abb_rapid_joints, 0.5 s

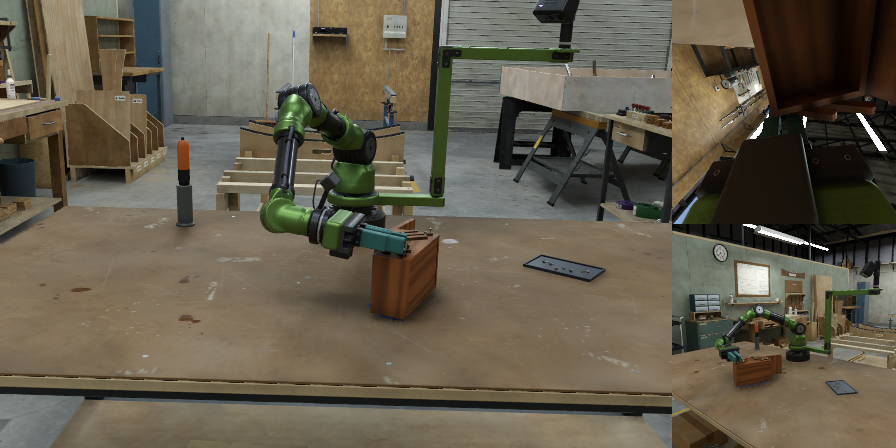R joints 27 61 21 72 42 90 25, 568 70 138, 24 96 -13, -97 25 0, 13. Camera 1688 -30 473, -97 -1 -26, -1 100 3
MoveAbsJ [27.3,61.4,20.8,71.6,41.9,89.8,25.0], vmax, fine, tool0;
g_MoveTo 13.0;

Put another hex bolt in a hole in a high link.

MoveAbsJ [27.1,59.2,20.8,72.6,42.2,89.7,26.2], vmax, fine, tool0;
